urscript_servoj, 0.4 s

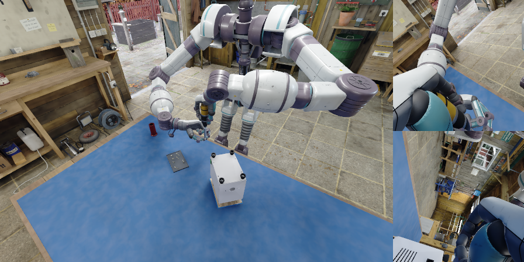R joints 48 41 -67 98 -38 56 7, 510 68 198, 31 93 -20, -93 33 13, 0, tips 25 50 133, 28 67 135, 9 55 80. L joints 79 49 -75 115 106 -70 -50, 503 64 326, 1 -1 -100, 34 94 0, 27, tips 22 -33 153, 33 -78 154, 9 -81 154. Torso joints 563. Base. Camera 1087 480 843, -60 -49 -64, -60 80 -5
servoj([0.8346, 0.7111, -1.1703, 1.7098, -0.6657, 0.9810, 0.1163]) # right
rq_move(255) # right
set_thumb([0.025, 0.050, 0.133]) # right
set_index([0.028, 0.067, 0.135]) # right
set_middle([0.009, 0.055, 0.080]) # right
servoj([1.3829, 0.8471, -1.3125, 2.0013, 1.8523, -1.2166, -0.8712]) # left
rq_move(198) # left
set_thumb([0.022, -0.033, 0.153]) # left
set_index([0.033, -0.078, 0.154]) # left
set_middle([0.009, -0.081, 0.154]) # left
set_torso([0.563])
set_base([0.000, 0.000, 0.0000])

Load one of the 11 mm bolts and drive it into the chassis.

servoj([0.8348, 0.7116, -1.1704, 1.7111, -0.6658, 0.9803, 0.1172]) # right
rq_move(254) # right
set_thumb([0.025, 0.053, 0.132]) # right
set_index([0.029, 0.064, 0.133]) # right
set_middle([0.009, 0.055, 0.083]) # right
servoj([1.3814, 0.8486, -1.3099, 1.9980, 1.8553, -1.2189, -0.8765]) # left
rq_move(230) # left
set_thumb([0.024, -0.064, 0.142]) # left
set_index([0.031, -0.064, 0.150]) # left
set_middle([0.008, -0.064, 0.147]) # left
set_base([0.000, 0.000, -0.0002])
